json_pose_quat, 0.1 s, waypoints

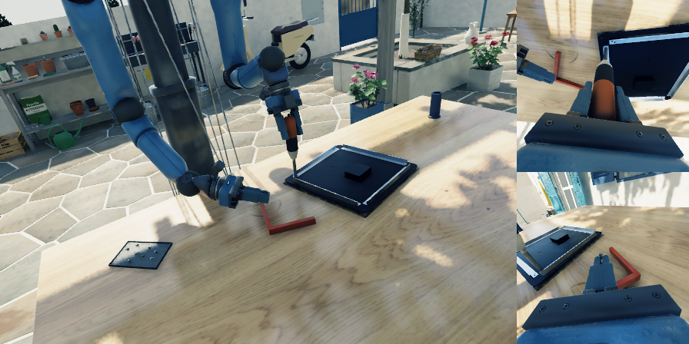R 492 34 837, 62 75 -24, 77 -64 1, 2. L 405 198 950, 30 -1 -95, 5 100 0, 39. Base. Camera 1183 -272 1342, -80 35 -49, 47 87 -16
{"right": {"position": [0.492, 0.034, 0.837], "rotation": [0.260, -0.710, -0.338, -0.561], "gripper": 0.002}, "left": {"position": [0.405, 0.198, 0.950], "rotation": [0.153, 0.023, 0.988, -0.002], "gripper": 0.039}, "base": [0.000, 0.000, 0.000]}

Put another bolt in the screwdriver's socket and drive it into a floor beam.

{"right": {"position": [0.493, 0.034, 0.837], "rotation": [0.258, -0.709, -0.340, -0.561], "gripper": 0.004}, "left": {"position": [0.406, 0.198, 0.945], "rotation": [0.152, 0.027, 0.988, -0.002], "gripper": 0.029}}
